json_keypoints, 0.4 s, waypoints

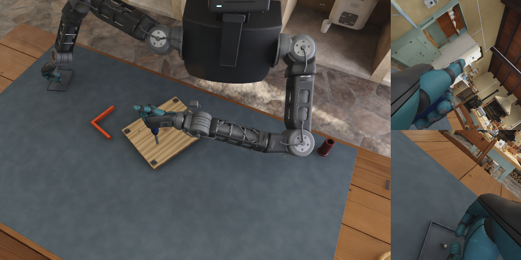R -52 -853 23, 0 -3 -100, -18 -98 3, 3, tips 18 34 106, 18 61 107, 6 43 74, -10 40 66. L 272 -286 344, -66 -75 5, -75 66 -5, 0, tips 65 -96 79, 22 -33 67, 5 -34 70, -11 -31 67. Base. Camera 896 -21 1172, -54 -6 -84, -12 99 0
{"right": {"points": [-51.6, -849.6, 143.3, -49.9, -842.2, 23.0, -53.9, -864.6, 23.7], "thumb": [17.9, 34.2, 106.1], "index": [18.3, 60.5, 107.5], "middle": [6.5, 43.3, 74.2], "ring": [-10.2, 40.1, 65.9]}, "left": {"points": [350.9, -196.2, 337.9, 264.4, -279.8, 343.2, 279.5, -292.9, 344.2], "thumb": [64.6, -96.0, 79.4], "index": [22.1, -32.7, 66.7], "middle": [4.8, -33.9, 70.1], "ring": [-11.0, -30.9, 67.3]}, "base": [0.0, 0.0, 0.000]}

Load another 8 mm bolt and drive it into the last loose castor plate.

{"right": {"points": [-53.7, -849.3, 141.6, -48.7, -841.9, 21.4, -54.6, -863.8, 22.0], "thumb": [17.9, 34.3, 106.1], "index": [18.3, 60.4, 107.4], "middle": [5.7, 43.5, 74.4], "ring": [-10.2, 40.1, 65.5]}, "left": {"points": [351.4, -198.6, 338.5, 264.8, -282.2, 343.2, 279.9, -295.3, 344.1], "thumb": [64.5, -96.1, 79.3], "index": [22.1, -34.9, 62.2], "middle": [4.9, -37.6, 65.2], "ring": [-11.2, -32.9, 63.4]}, "base": [-0.2, 0.1, 0.000]}
